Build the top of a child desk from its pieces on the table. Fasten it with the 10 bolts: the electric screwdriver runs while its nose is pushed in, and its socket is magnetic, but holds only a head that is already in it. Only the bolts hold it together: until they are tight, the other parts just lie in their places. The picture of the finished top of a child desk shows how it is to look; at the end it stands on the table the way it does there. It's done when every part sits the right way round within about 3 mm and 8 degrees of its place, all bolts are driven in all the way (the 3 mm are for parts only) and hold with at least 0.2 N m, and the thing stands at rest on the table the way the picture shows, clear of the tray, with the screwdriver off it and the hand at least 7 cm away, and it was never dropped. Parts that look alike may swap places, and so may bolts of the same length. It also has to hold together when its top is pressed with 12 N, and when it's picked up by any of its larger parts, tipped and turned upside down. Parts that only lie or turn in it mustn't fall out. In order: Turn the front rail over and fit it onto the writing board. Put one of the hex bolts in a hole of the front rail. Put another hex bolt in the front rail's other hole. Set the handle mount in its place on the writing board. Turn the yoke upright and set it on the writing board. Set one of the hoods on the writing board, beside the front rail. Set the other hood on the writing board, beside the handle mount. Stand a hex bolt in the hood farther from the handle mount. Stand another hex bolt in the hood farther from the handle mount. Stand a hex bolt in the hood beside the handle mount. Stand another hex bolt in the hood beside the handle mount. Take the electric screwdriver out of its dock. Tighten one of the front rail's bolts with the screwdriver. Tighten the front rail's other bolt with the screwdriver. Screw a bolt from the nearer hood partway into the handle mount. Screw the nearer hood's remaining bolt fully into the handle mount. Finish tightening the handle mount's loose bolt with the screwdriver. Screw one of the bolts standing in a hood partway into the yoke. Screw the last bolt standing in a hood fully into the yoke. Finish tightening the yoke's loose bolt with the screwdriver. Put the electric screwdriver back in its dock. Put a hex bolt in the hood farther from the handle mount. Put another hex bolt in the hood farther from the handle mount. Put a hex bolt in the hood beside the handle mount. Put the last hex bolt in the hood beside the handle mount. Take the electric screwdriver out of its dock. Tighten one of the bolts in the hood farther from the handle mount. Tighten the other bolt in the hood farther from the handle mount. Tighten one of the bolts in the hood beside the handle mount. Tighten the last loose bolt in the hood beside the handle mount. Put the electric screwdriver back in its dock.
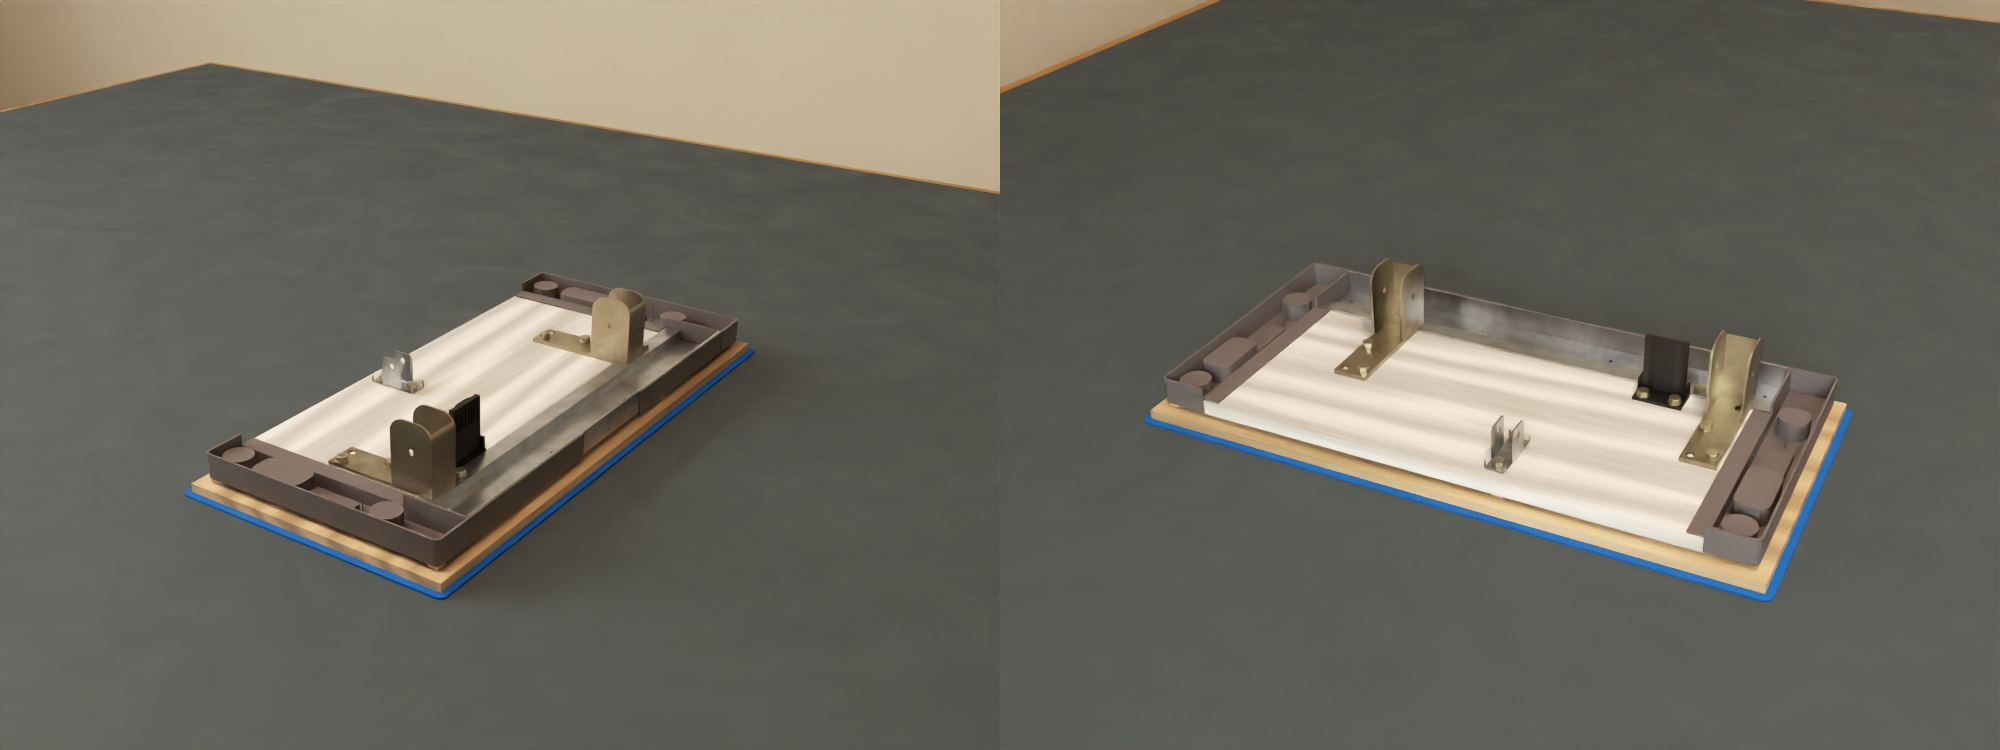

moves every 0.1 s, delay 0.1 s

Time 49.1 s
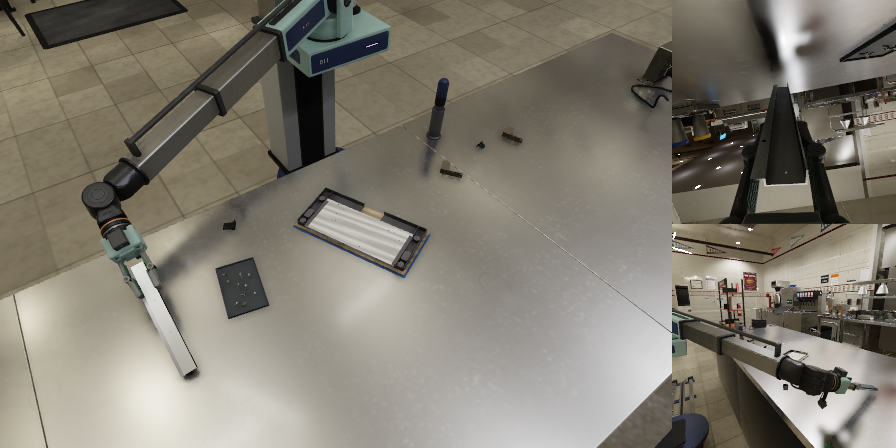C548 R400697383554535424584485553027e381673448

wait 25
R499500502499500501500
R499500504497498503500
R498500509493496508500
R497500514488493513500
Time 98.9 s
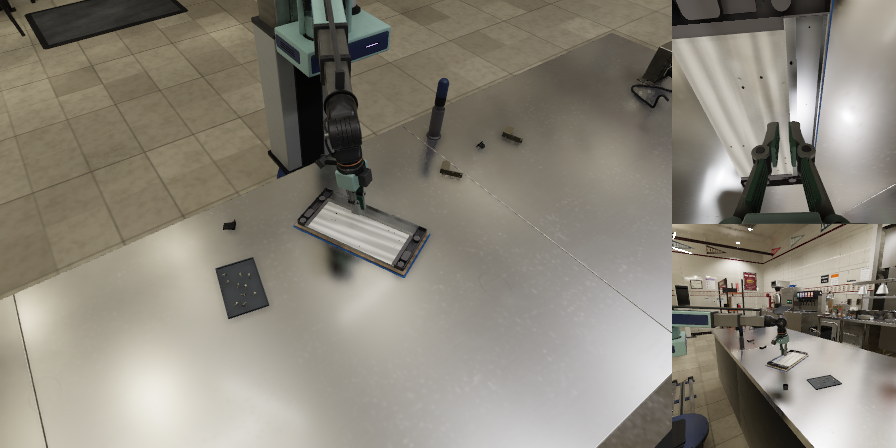C548 R508709448525596489556495583011e493653480

R441501467487506479500
R441502467486507480500
R441502468485507481500
R441501468484508482500
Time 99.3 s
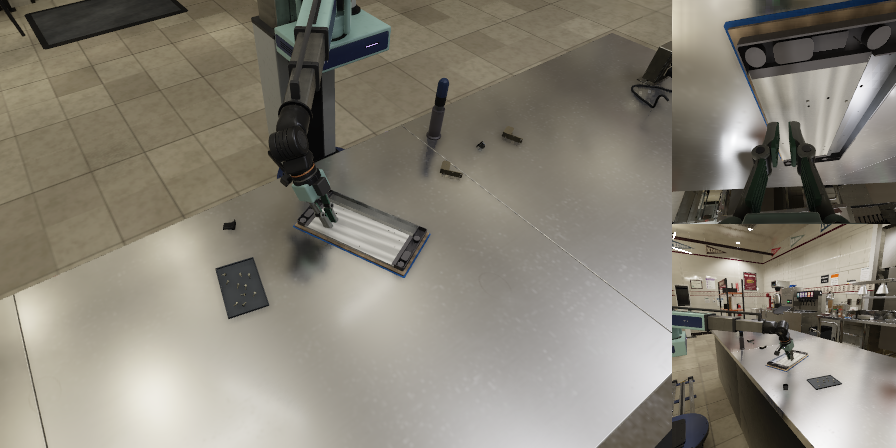C548 R491709438544586474560493580011e466659478

R441501467483509483500
R440501466483510484500
R440501466483511485500
R439502467483511486500
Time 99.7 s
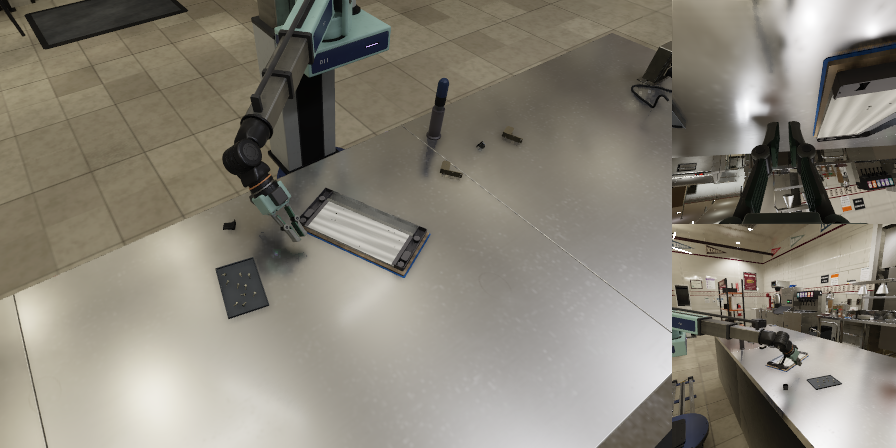C548 R468709426557567452568496574011e443668477

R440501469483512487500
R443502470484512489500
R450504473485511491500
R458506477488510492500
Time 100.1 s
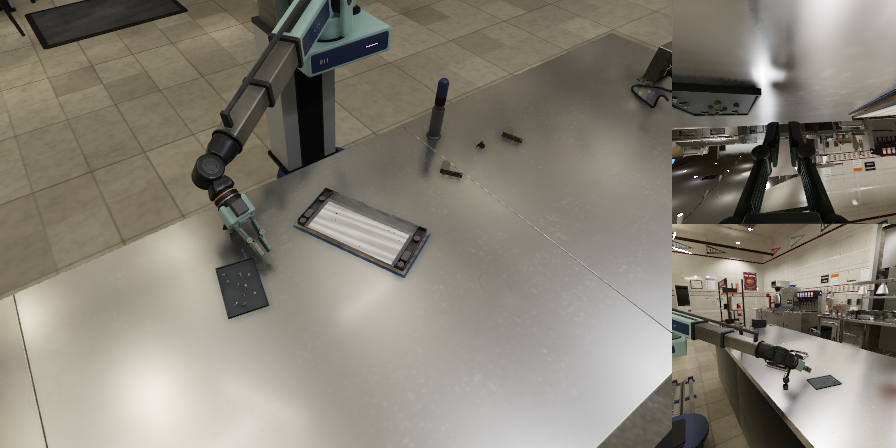C548 R451710416558550435575498566011e426678476

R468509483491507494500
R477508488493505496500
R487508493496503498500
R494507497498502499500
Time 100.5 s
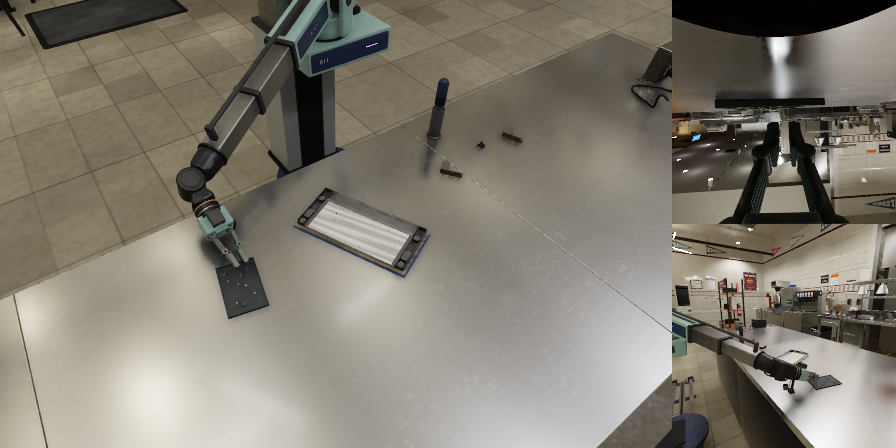C548 R440712411555539426580500560011e419685475

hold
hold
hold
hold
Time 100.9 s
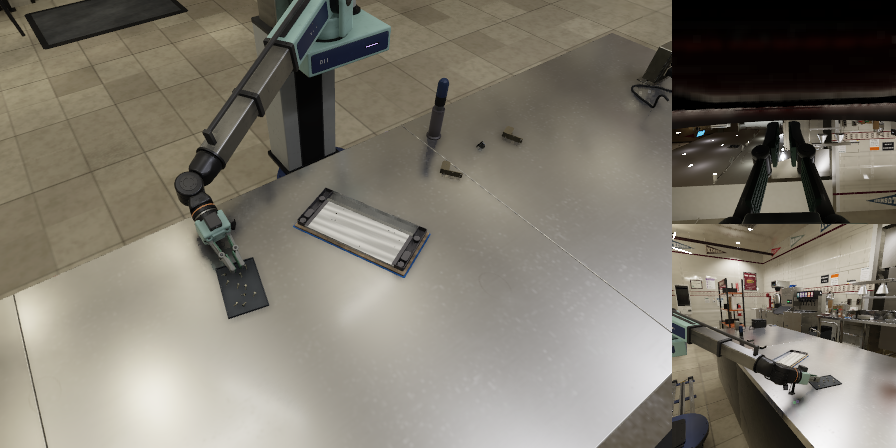C548 R440714410554538425581500559011e419687475

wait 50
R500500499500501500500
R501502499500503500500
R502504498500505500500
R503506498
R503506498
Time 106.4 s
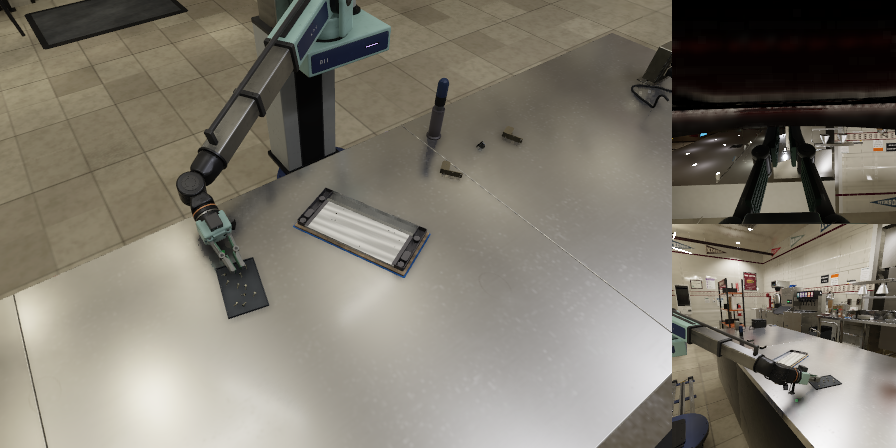C548 R440715410552538423583500556011e421688476

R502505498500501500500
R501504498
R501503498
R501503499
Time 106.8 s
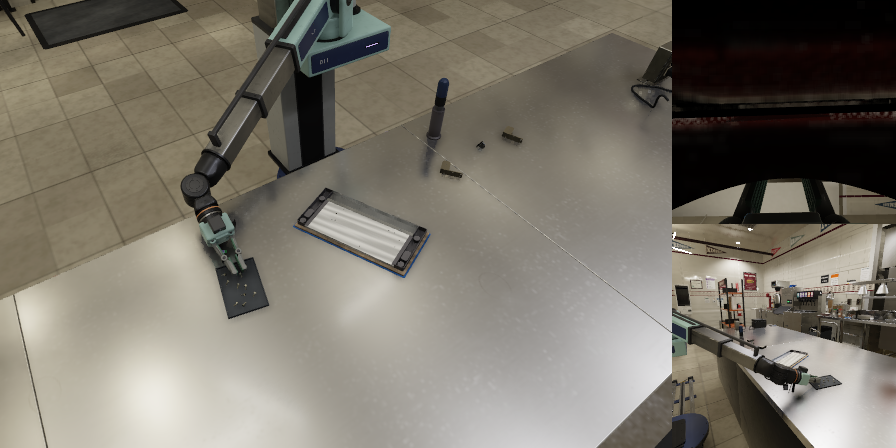C548 R441716409551538422584500555011e422689475

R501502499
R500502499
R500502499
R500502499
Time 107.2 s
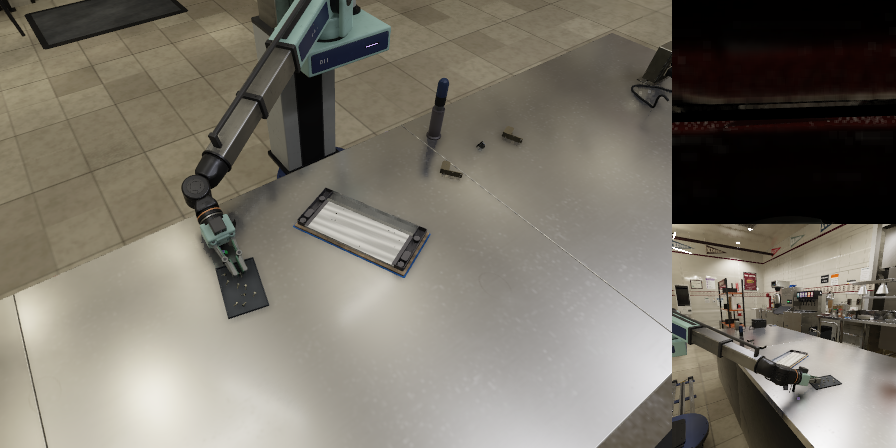C548 R441717409551538422584500555011e422689475

hold
R500500500
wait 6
R500500500500500500496
hold
hold
hold
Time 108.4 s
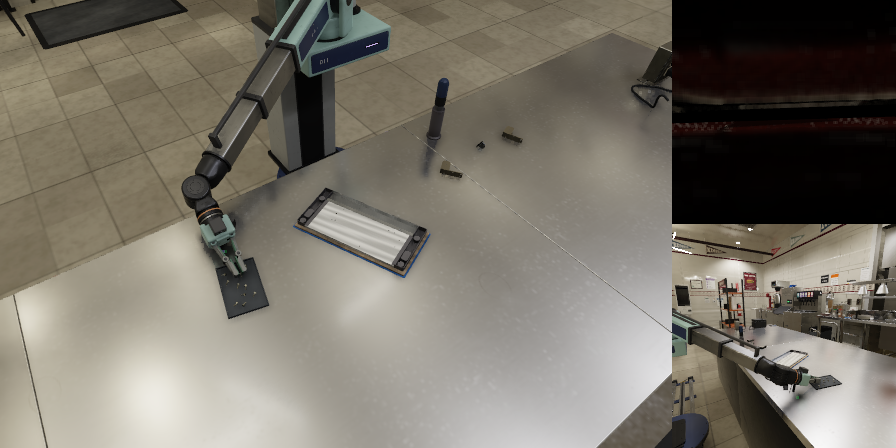C548 R441717409551538422584500555006e422689475

hold
R500500500500500500497
hold
hold
hold
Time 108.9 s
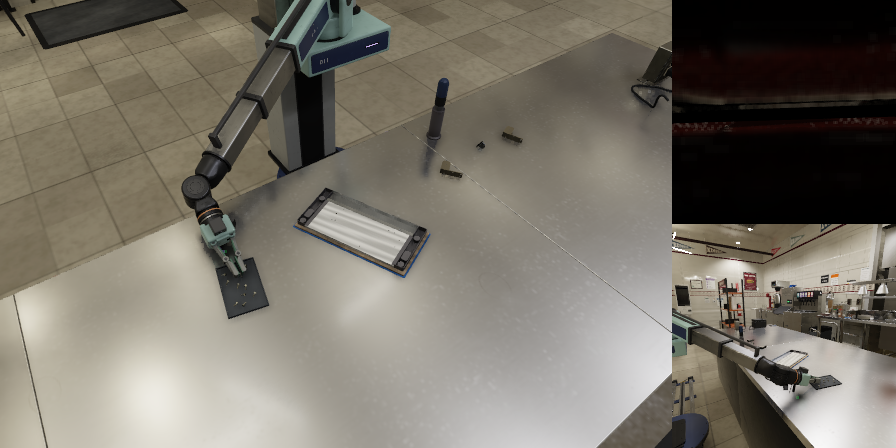C548 R441717409551538422584500555006e422689475

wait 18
R500498500
R502495501500499501500
R508491503499497504500
R516487505499494508500
R526484508499489514500
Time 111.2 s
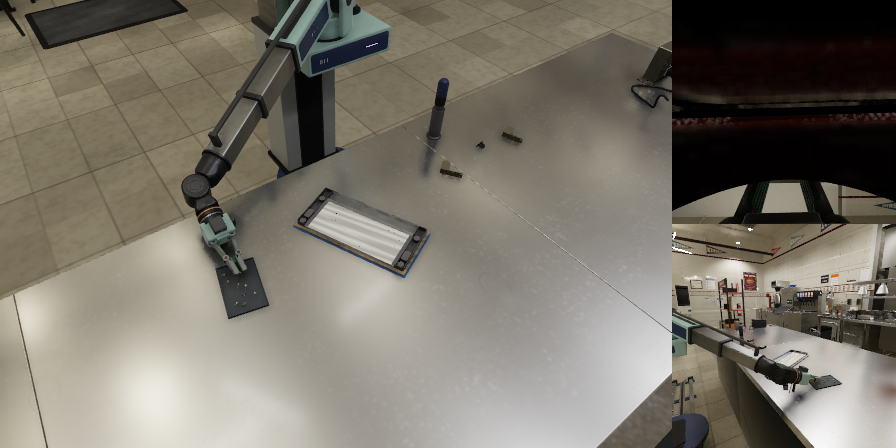C548 R442715409551539423583502556006e423687475

R535482511498485518500
R546484515498480523500
R553486518497476526500
R559489520497473528500
